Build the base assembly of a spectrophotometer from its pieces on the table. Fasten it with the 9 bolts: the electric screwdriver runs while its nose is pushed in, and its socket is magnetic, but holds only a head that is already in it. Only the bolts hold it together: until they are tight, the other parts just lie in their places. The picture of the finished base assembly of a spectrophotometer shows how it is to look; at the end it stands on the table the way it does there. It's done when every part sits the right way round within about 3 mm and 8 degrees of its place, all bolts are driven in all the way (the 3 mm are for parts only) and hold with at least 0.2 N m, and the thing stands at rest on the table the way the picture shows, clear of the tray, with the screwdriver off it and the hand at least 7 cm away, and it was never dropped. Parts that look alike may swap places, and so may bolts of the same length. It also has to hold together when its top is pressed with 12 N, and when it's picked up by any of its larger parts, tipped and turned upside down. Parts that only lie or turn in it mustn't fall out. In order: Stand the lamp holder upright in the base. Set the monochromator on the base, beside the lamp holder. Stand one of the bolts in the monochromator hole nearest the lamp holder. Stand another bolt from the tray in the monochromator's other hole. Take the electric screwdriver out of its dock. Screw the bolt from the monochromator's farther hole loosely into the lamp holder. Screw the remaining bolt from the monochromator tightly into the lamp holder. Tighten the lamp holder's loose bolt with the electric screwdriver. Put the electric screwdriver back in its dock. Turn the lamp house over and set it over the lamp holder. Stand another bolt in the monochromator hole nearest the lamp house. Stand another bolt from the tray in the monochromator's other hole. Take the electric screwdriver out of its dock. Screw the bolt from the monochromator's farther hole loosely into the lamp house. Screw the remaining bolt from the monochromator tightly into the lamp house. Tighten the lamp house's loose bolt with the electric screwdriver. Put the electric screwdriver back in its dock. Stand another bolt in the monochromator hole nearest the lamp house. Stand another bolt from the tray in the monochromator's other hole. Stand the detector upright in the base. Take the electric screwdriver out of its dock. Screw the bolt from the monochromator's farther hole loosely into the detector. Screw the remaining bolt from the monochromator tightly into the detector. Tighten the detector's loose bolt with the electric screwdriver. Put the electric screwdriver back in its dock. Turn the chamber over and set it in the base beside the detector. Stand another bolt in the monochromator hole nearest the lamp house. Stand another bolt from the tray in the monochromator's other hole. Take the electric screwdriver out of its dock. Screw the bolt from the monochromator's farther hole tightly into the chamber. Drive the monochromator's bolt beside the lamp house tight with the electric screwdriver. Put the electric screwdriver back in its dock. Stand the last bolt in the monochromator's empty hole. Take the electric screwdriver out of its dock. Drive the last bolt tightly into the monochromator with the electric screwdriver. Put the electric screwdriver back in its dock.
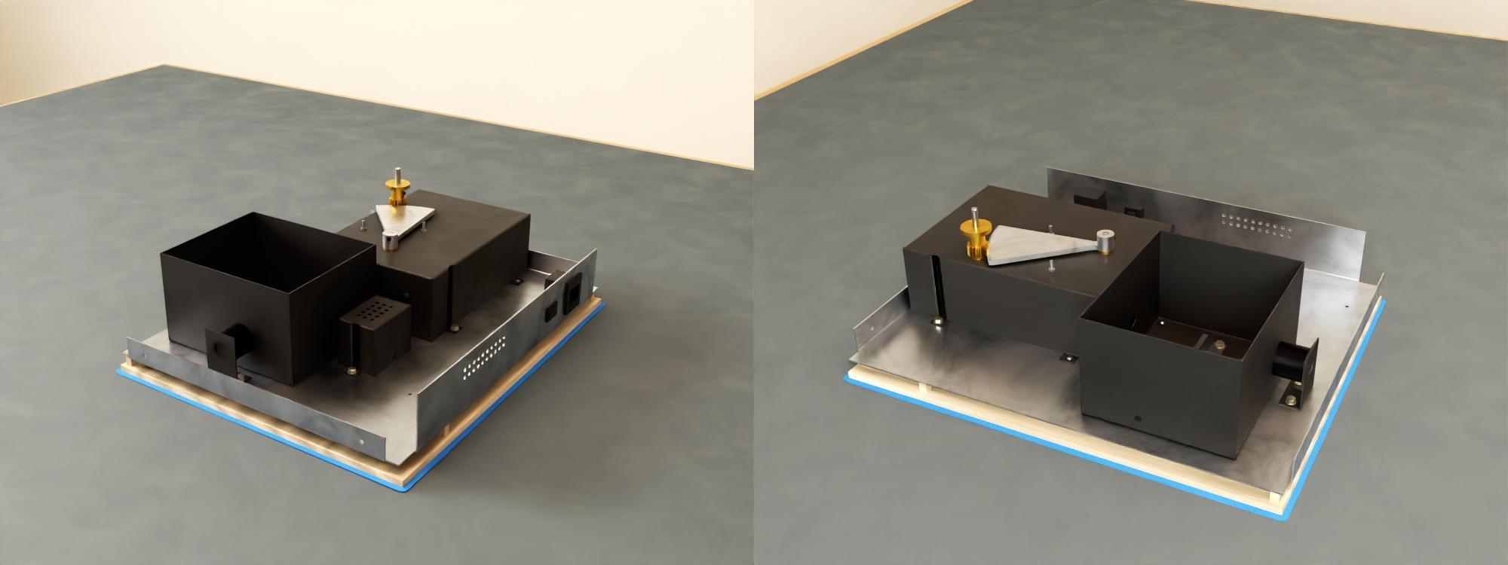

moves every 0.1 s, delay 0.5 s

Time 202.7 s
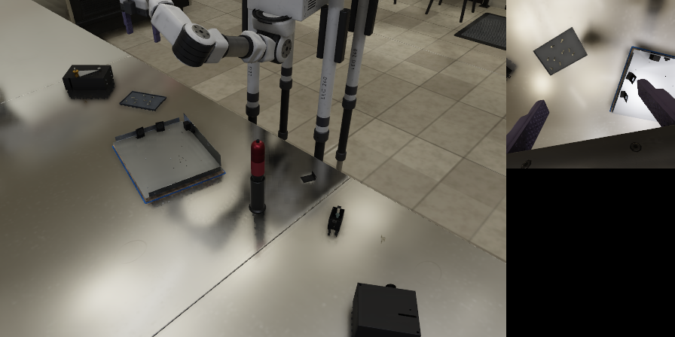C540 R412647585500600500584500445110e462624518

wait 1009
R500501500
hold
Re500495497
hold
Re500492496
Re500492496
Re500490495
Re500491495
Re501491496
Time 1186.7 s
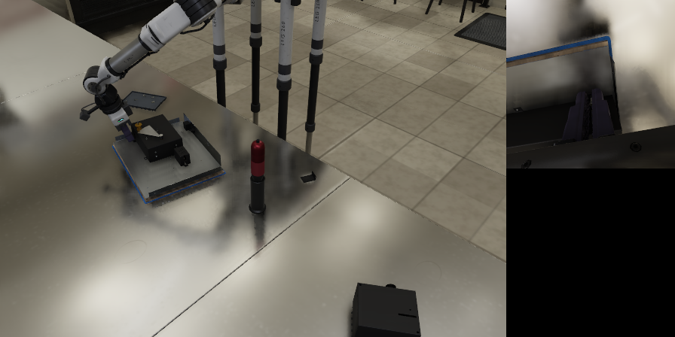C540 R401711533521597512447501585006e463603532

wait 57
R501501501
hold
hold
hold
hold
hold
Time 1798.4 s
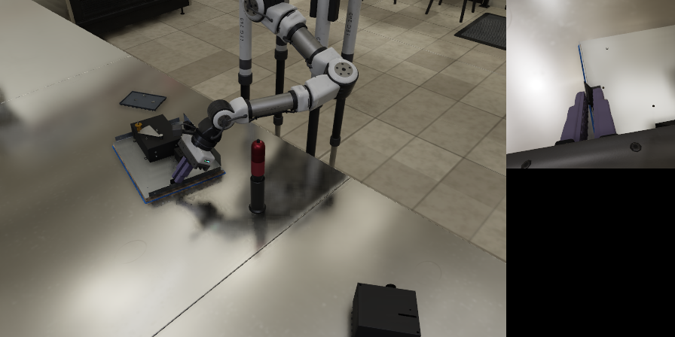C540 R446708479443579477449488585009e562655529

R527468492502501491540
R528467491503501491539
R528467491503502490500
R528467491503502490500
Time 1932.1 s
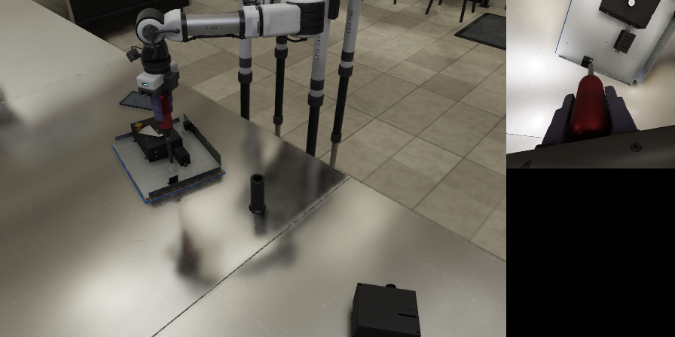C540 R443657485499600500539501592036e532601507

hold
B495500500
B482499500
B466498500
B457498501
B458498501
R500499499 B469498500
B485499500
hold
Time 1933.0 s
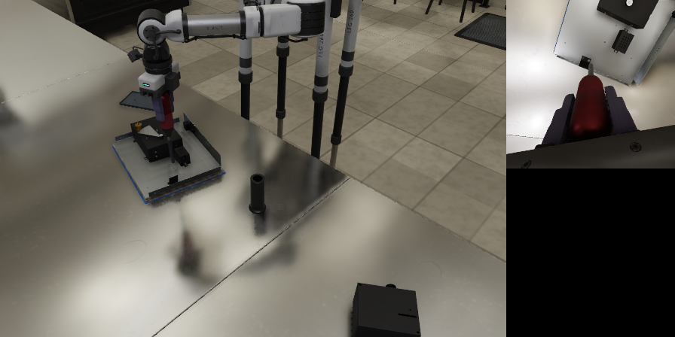C540 R444658486499600500539500592036e533601510

hold
hold
hold
hold
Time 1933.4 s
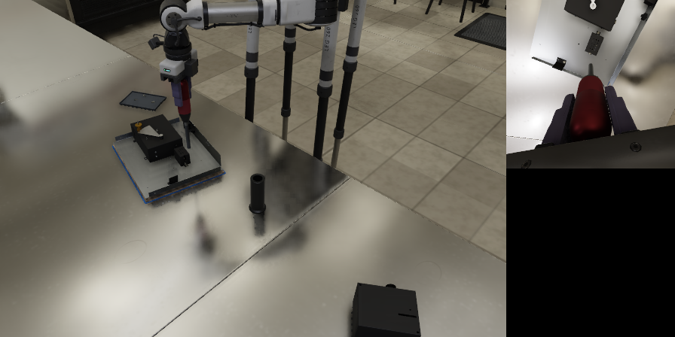C540 R454657503499600499539501592036e542601525

hold
hold
hold
hold
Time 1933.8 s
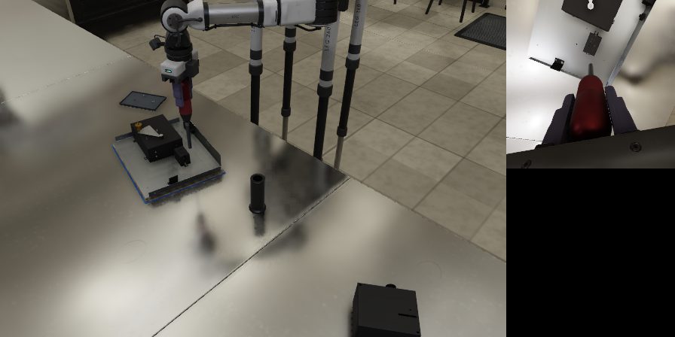C540 R454658503499600500539501592036e543601525

hold
hold
hold
hold
hold
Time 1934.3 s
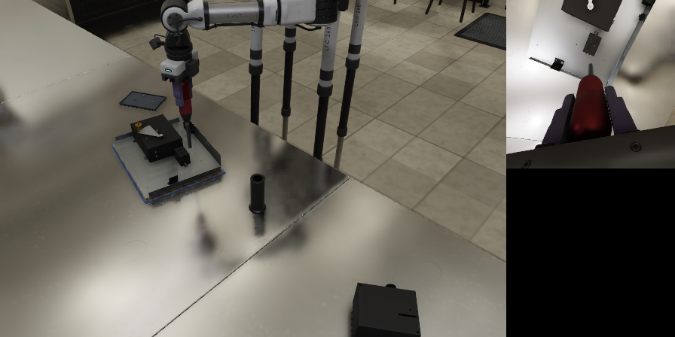C540 R454657503499600500539501592036e543601525

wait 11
R499499504500501500500
R497498509500502500500
R494498518500503500500
R492499525500504501500
R490500531500506501500
R490501535500507501500
R490505534500507500500
R491509531500506500500
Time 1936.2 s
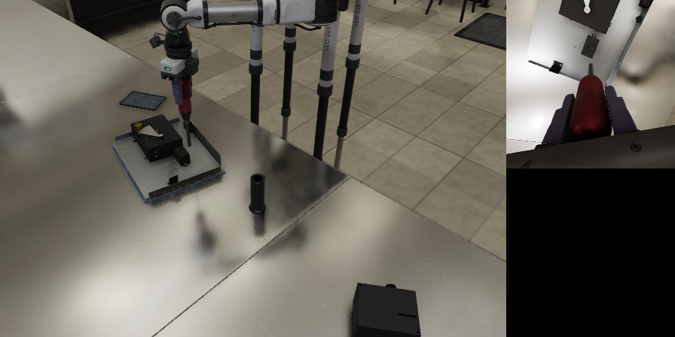C540 R453657506499600500541501591036e542601525

R493514524501505501500
R495517517501503501500
R498515509
R499510504500501500500
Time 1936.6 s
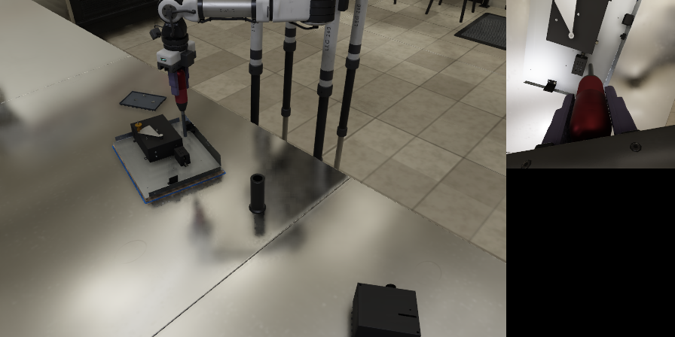C540 R449658520498600499549502587036e541600525

R499504501
R500501500
hold
hold
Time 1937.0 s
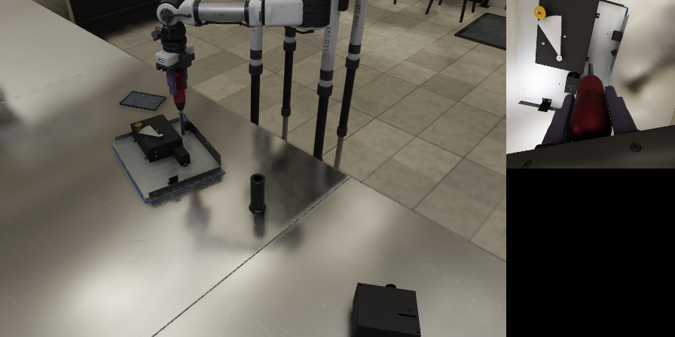C540 R446665529497600500554501584036e538603524

hold
hold
hold
hold
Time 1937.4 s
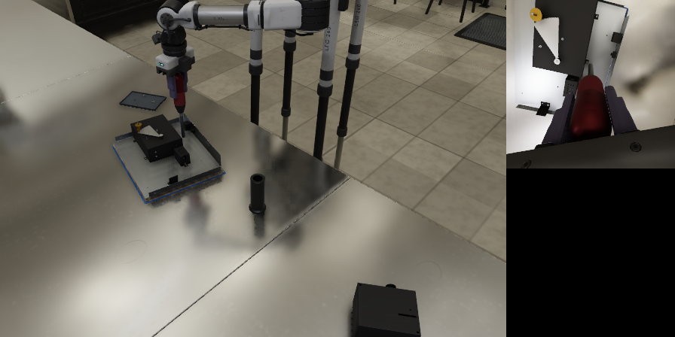C540 R446667529497600500555501584036e537604523

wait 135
R499500500
R498502499
R497506498499500500500
R497509498
R497509499
R498507499
R498504499
hold
R499499500
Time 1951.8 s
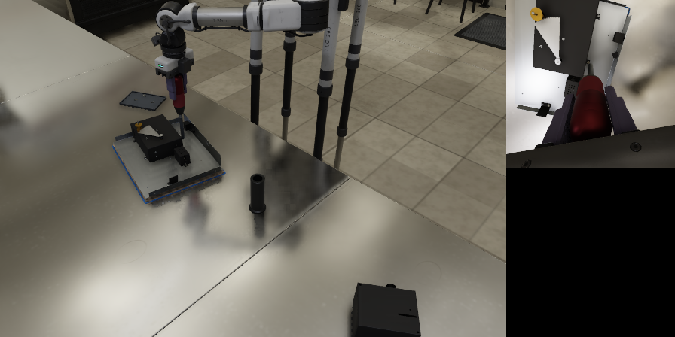C540 R445669529497600499555502584036e537605523

hold
hold
hold
hold
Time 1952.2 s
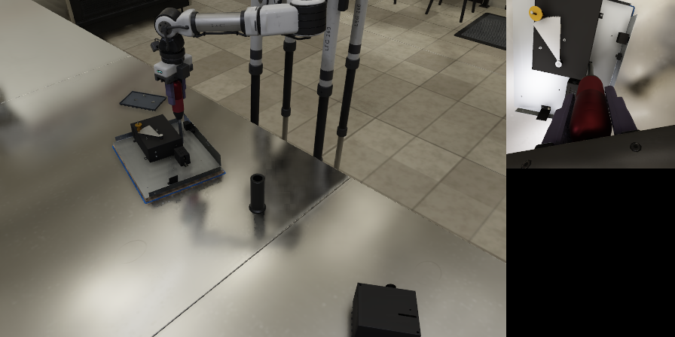C540 R444673528497600499555502584036e535607522

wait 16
R499499500500500499500
hold
hold
hold
hold
hold
hold
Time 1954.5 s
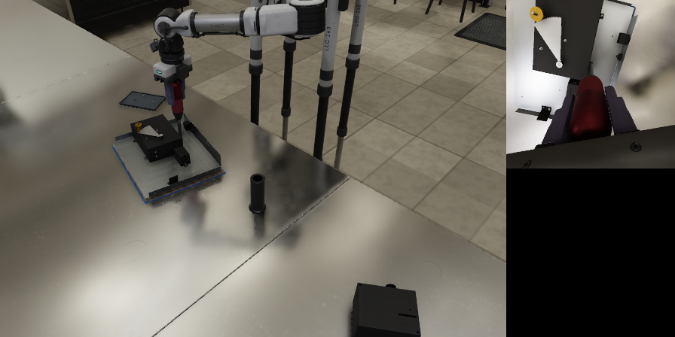C540 R443673528498600499555502584036e535607522

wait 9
R500500500
R500503500
R500505500e499507500
R500505500
R500498500
hold
hold
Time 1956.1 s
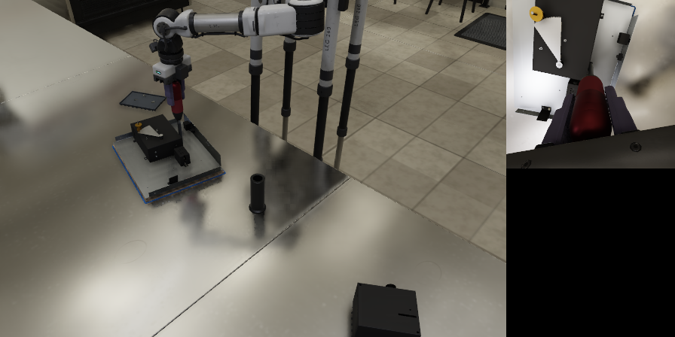C540 R443673528498600499555502584036e534607522

hold
hold
hold
hold
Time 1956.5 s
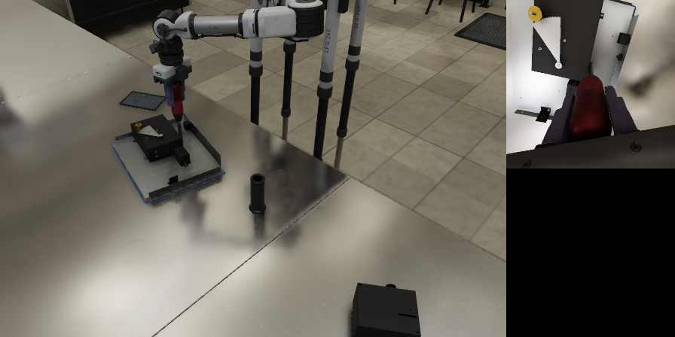C540 R443674528498600499555501584036e534608522

hold
hold
hold
hold
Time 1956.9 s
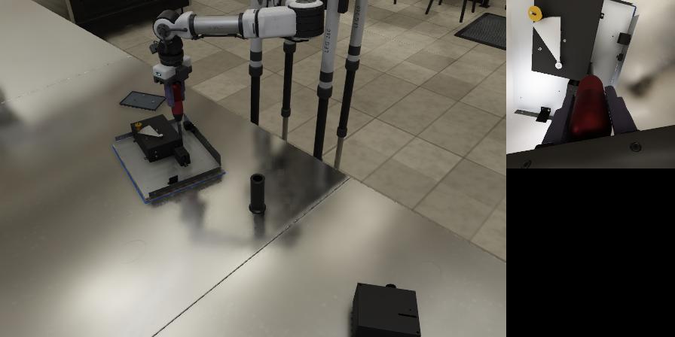C540 R443674528498600499555502584036e534608522

hold
hold
hold
hold
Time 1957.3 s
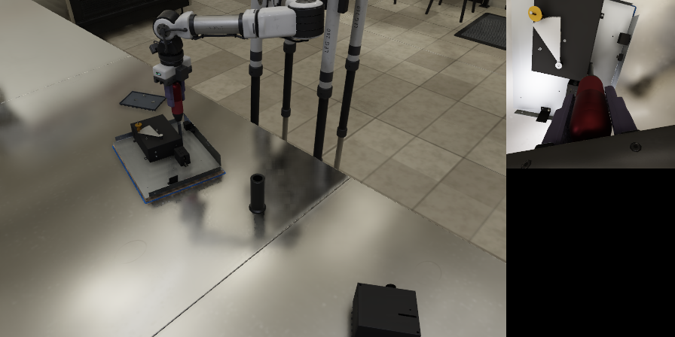C540 R443674528498600499555502584036e534608522

hold
hold
hold
hold
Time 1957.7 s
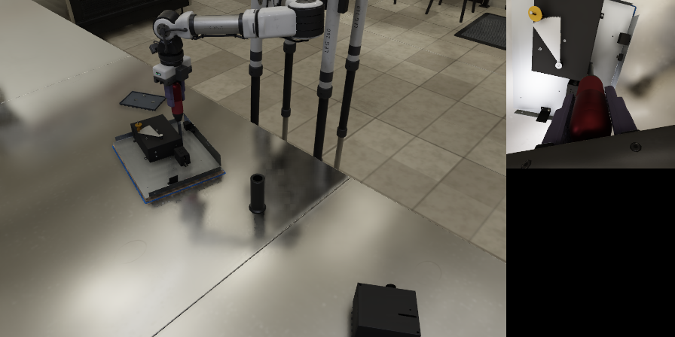C540 R443674528498600499555502584036e534608522

hold
hold
hold
hold
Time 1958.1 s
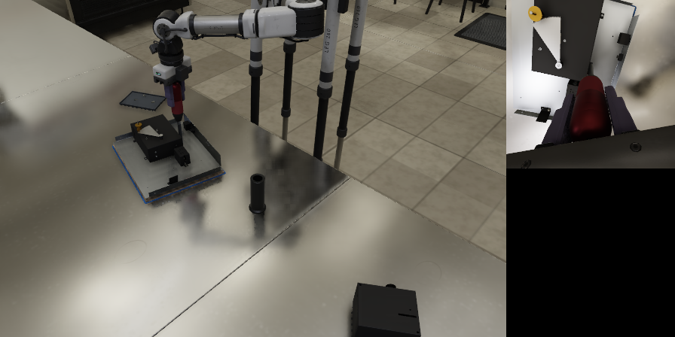C540 R443674528498600499555502584036e534608522

hold
hold
hold
hold
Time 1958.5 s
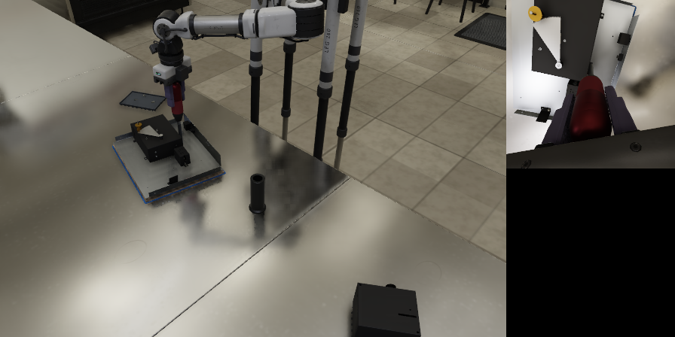C540 R443674528498600499555502584036e534608522

hold
hold
R500500500
R500501500
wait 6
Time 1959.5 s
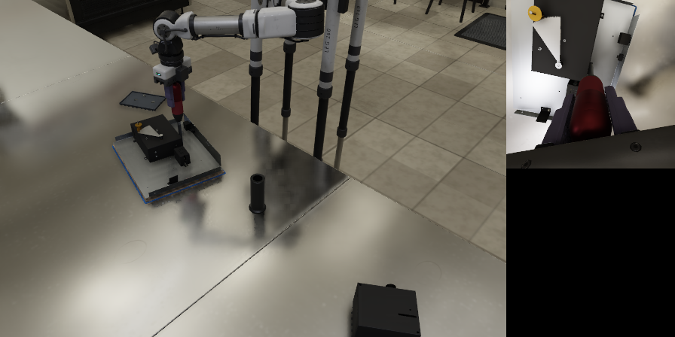C540 R443674528498600499555502584036e534608522

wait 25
R501497500
R500495500
R500494500
R500491500
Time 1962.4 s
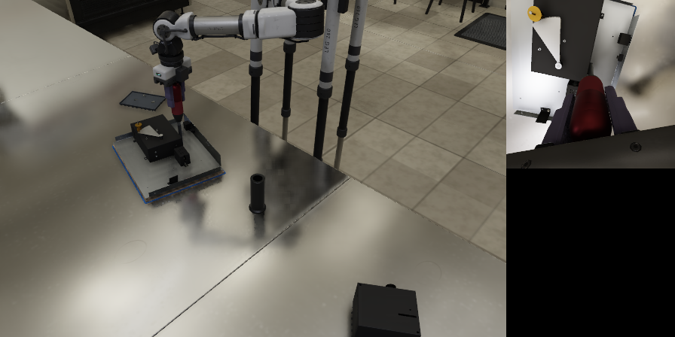C540 R443674528498600499555502584036e534609522

R500488500
R500487500
R500487500
R500489500
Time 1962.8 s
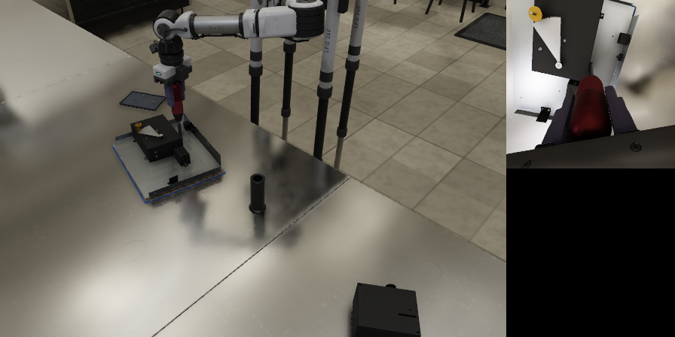C540 R443674528498600499555502584036e535608522

R501492500
R501495500
hold
hold
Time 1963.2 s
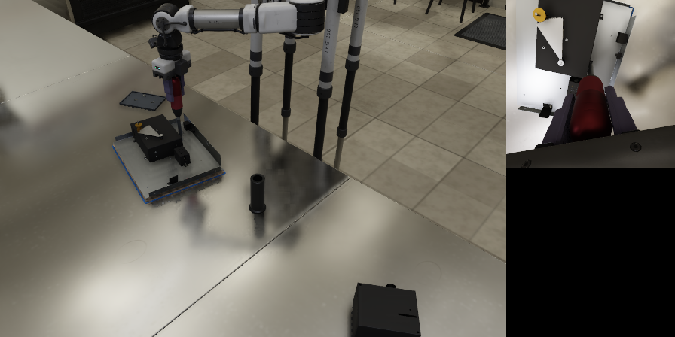C540 R443669528498600499555502584036e535606523

hold
hold
hold
hold
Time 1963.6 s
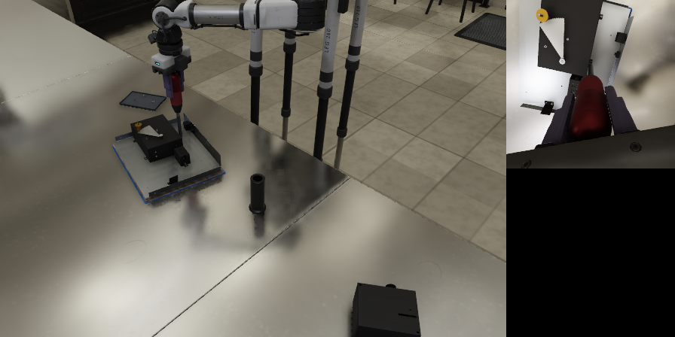C540 R444666528498600499555502584036e535604523

hold
hold
hold
hold
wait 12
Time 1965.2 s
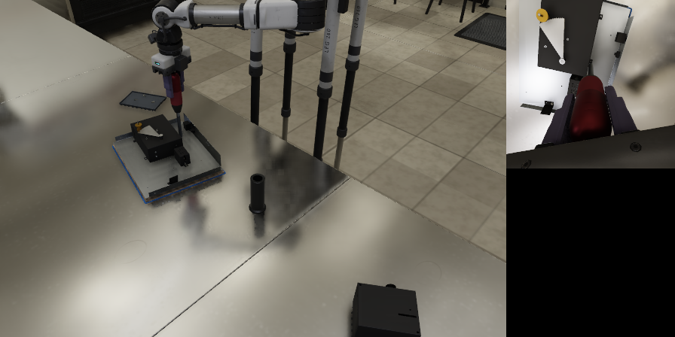C540 R444666528498600499555502584036e535604523

hold
hold
hold
hold
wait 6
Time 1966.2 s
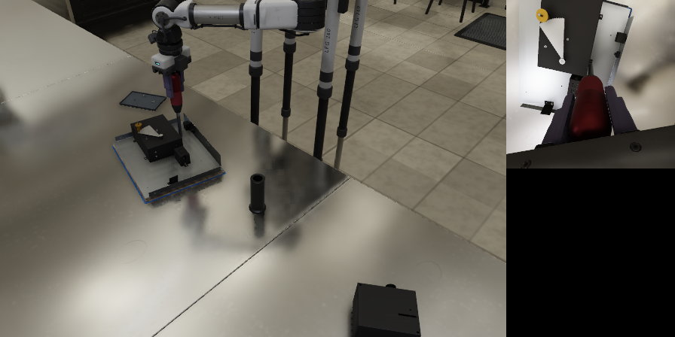C540 R444666528498600499555502584036e535604523

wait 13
R500497501
R500494501
R500488498
R501483494
R500481485
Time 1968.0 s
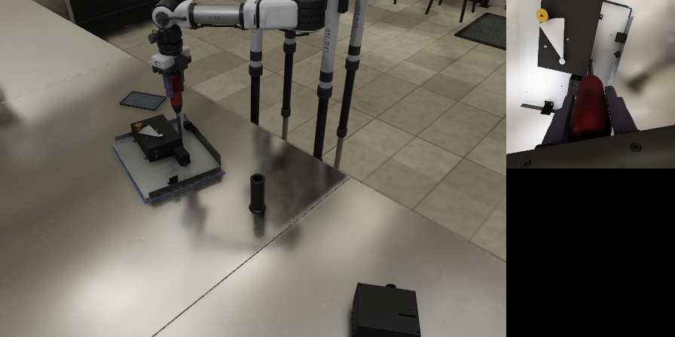C540 R444666528498600499555502584036e535604523

R498483476
R497489468500500499500
R496496462
R496500459
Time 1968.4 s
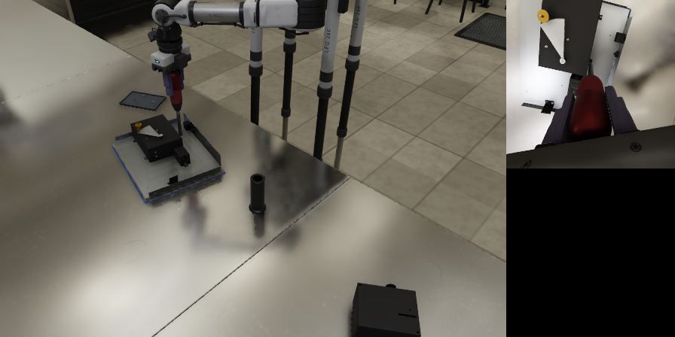C540 R444665528498600499555502584036e535603523

R495501459
R495503459
R496505459499500499500
R496506460
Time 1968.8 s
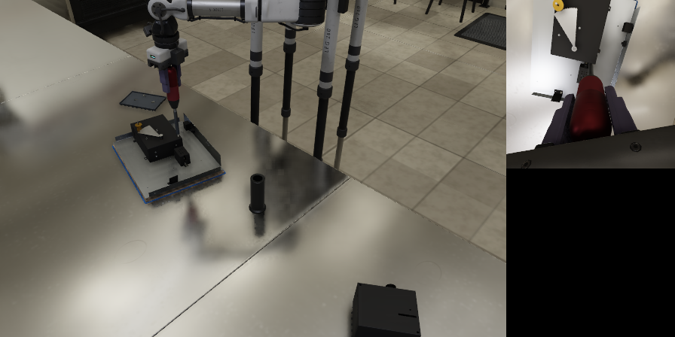C540 R443657520498600499555501584036e534601523

R496507464
R497505473
R498503483
R499501492
